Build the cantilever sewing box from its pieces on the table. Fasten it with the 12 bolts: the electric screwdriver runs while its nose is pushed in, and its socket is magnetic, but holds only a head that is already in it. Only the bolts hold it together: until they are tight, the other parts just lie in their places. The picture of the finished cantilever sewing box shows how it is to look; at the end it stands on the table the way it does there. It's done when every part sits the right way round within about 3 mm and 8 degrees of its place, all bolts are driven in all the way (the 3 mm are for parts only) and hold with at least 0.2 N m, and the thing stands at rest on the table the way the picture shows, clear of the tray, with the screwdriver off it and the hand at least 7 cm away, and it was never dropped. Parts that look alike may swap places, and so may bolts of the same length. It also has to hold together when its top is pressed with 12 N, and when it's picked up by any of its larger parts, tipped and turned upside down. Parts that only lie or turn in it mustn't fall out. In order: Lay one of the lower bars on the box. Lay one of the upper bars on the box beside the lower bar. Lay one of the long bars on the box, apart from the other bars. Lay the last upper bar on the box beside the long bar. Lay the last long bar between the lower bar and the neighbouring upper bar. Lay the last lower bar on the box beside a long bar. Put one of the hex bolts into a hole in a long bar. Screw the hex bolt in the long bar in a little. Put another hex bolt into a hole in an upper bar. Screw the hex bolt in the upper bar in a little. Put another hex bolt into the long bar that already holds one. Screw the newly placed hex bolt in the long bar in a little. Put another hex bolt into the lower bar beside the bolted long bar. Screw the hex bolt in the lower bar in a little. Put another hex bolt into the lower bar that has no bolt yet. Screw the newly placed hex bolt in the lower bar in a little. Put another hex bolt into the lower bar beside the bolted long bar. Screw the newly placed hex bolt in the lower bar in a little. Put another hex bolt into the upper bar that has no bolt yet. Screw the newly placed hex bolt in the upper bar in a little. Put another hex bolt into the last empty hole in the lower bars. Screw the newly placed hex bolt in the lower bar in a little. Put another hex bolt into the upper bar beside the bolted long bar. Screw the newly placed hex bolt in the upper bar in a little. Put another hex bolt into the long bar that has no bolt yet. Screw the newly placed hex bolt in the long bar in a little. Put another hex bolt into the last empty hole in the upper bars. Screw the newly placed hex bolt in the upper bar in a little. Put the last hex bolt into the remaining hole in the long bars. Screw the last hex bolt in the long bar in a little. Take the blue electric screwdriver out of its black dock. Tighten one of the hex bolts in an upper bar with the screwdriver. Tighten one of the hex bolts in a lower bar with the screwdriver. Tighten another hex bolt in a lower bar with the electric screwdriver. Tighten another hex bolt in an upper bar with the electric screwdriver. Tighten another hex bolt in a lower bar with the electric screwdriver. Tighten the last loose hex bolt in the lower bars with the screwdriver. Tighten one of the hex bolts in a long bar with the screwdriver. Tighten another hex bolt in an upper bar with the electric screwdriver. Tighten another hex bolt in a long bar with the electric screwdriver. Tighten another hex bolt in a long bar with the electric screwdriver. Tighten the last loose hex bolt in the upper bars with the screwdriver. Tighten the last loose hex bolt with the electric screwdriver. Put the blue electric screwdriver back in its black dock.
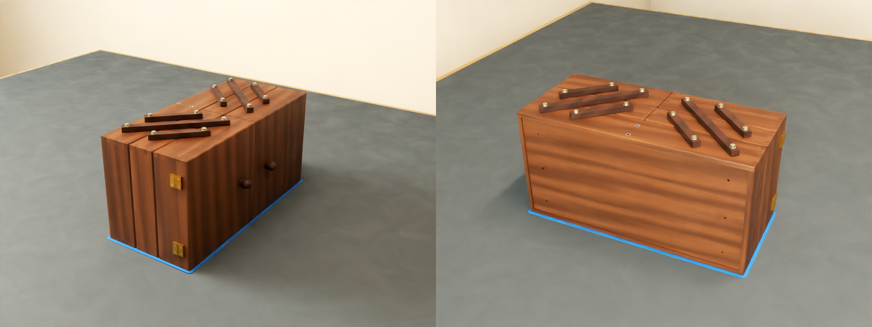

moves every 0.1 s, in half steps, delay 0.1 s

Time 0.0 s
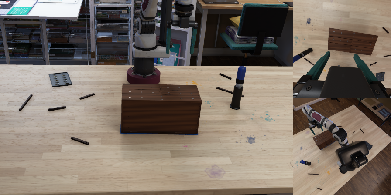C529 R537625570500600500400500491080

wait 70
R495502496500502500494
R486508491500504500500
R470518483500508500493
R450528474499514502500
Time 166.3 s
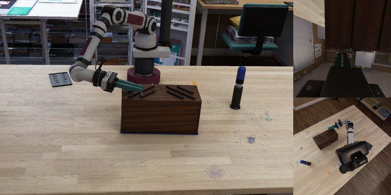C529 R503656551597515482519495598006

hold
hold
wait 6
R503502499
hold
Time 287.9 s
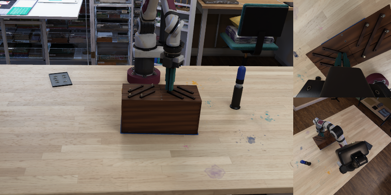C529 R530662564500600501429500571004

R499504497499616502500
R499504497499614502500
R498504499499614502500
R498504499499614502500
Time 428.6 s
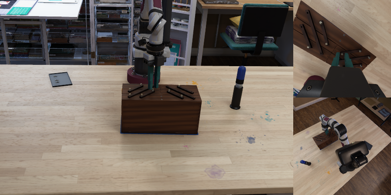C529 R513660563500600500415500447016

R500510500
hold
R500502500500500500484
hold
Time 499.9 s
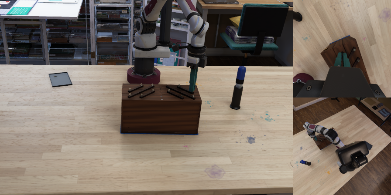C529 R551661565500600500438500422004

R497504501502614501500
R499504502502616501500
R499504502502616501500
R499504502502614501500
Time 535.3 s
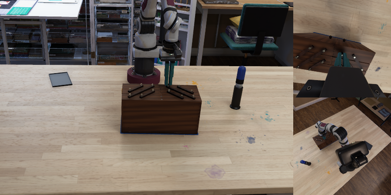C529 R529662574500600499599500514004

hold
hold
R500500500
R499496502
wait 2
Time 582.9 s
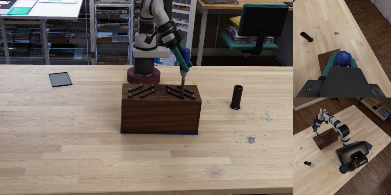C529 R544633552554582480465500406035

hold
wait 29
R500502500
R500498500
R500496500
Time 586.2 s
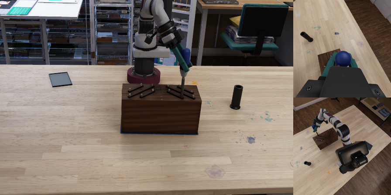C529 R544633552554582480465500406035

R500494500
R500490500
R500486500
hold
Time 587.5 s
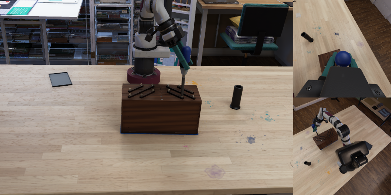C529 R544631552554582480465500406035

R500504500
R498502499
hold
R499498497
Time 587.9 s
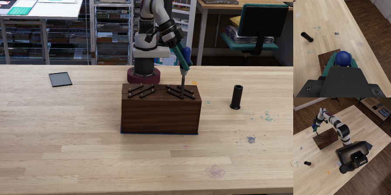C529 R544632552554582480465500406035

R501498498
R502498501
hold
R500500500
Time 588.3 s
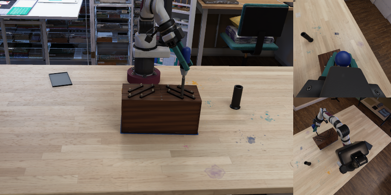C529 R545632551554582480465500406035

R498502499
R498502499
R499502502
hold
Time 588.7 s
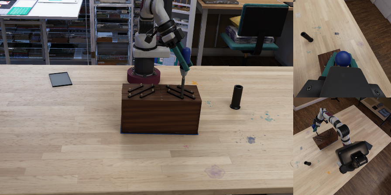C529 R544633551554582480465500406035

R500500500
R500500500
hold
hold
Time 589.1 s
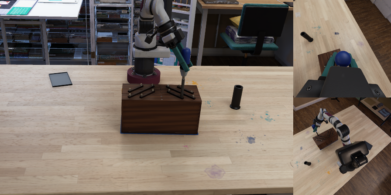C529 R544633551554582480465500406035

R500502500
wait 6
R500504500
hold
hold
R500504500
hold
hold
hold
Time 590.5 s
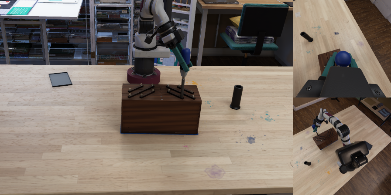C529 R544633552554582480465500406035

R501504498
hold
R500504500
hold
hold
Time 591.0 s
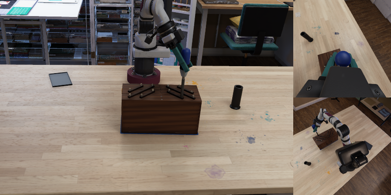C529 R544633551554582480465500406035

R500504500
hold
hold
hold
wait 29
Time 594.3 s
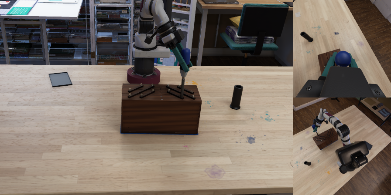C529 R544633551554582480465500406035

hold
hold
hold
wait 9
R500500500
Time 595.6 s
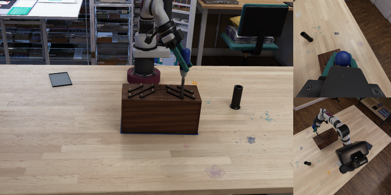C529 R544633551554582480465500406035

R500498500
R500496500
R500494500
R500490500
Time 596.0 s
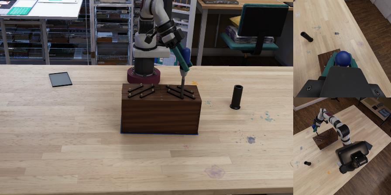C529 R544633552554582480465500406035

R497488501
R497492501
hold
hold
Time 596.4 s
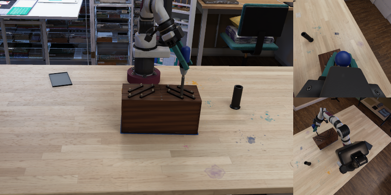C529 R544631552554582480465500406035

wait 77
R501500498
hold
R502500501
R500502500
R500502500
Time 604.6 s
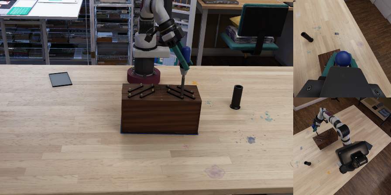C529 R544632551554582480465500406035

R500504500
R500504500
R498504499
R498504499
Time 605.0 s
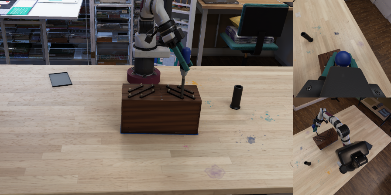C529 R545633551554582480465500406035

R500504500
hold
R500506500
R500508500
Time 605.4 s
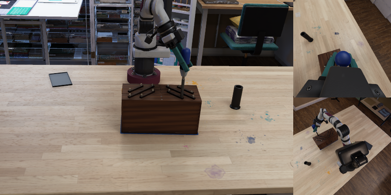C529 R544633551554582480465500406035

R500508500
R502508501
hold
hold
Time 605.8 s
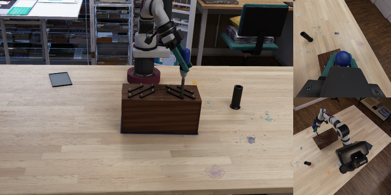C529 R544634551554582480465500406035

R500506500
hold
hold
R500506500500502500500
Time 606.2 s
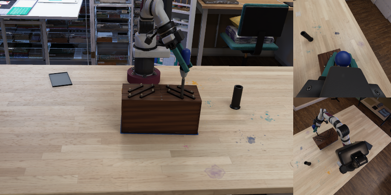C529 R544634552554582480465500406035

hold
hold
hold
hold
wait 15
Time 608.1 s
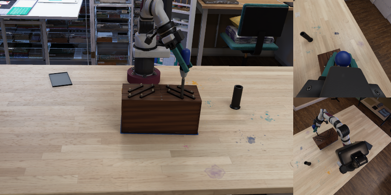C529 R544634552554582480465500407035

hold
hold
hold
hold
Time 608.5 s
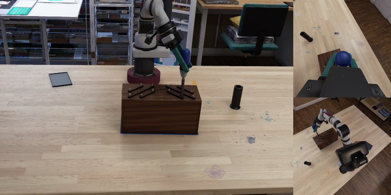C529 R544634552554582480465500407035

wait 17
R500504500
R500500500
R500496500
R500492500
R497486503
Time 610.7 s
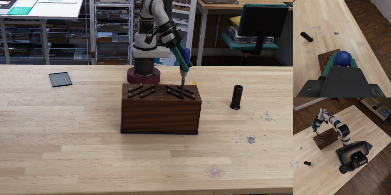C529 R544633551554582480465500407035

R488474510
R474470520
R464474530
R456480540
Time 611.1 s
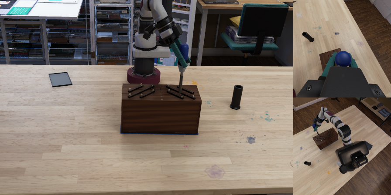C529 R541628554554582479464500407035

R458490540
R470498532
R483500519
hold
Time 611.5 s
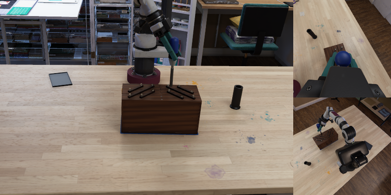C529 R533627562554582479464500407035

hold
hold
hold
R499500502
hold
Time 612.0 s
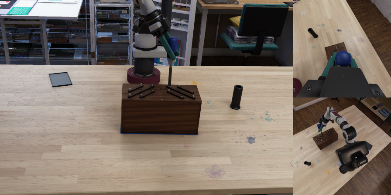C529 R533627562554582480465500406035

R500498500
hold
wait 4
R499504502
R497508501
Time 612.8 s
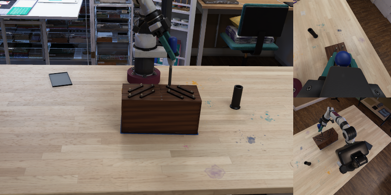C529 R533627562554582480465500406035

R497512501
R499512502
R500508500
R500506500
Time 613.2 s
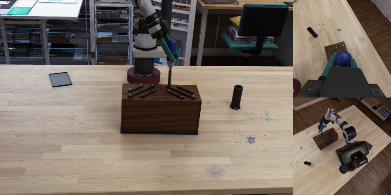C529 R533630562554582480465500407035

R500506500
R502504501
R500504500
R500504500
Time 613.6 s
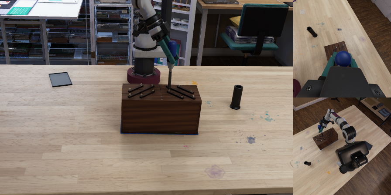C529 R533631562554582480465500406035

R500504500
R500504500
R501506498
R501508498
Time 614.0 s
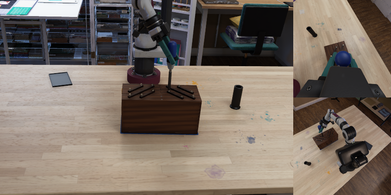C529 R533632562554582480465500407035

R500508500
R500508500
R500508500
R500508500
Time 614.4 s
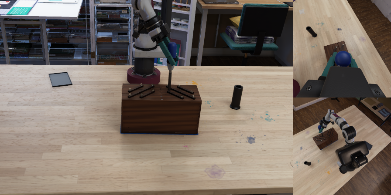C529 R533632562554582480464500407035

R500508500
hold
hold
R502506501
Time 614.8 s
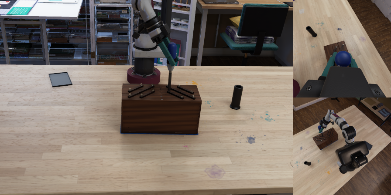C529 R533633562554582480465500406035

hold
R502506501
hold
R500508500
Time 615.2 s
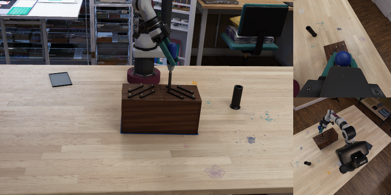C529 R533633562554582480465500406035

hold
R500506500
hold
hold
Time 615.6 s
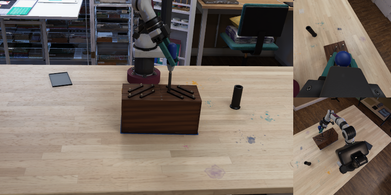C529 R533633562554582480465500406035

R500506500
hold
hold
R500508500
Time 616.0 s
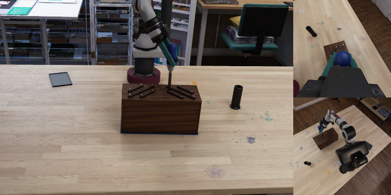C529 R533633562554582480465500406035

hold
hold
R500508500
hold
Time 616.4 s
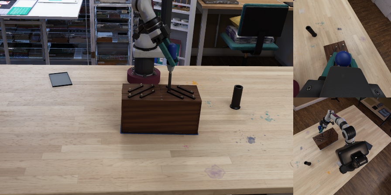C529 R533633562554582480465500407035

hold
R500508500
hold
hold
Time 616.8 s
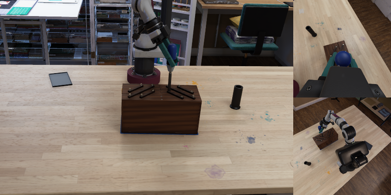C529 R533634562554582480464500407035

hold
hold
hold
hold
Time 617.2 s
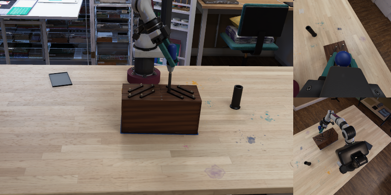C529 R533634562554582480464500407035

hold
hold
hold
hold
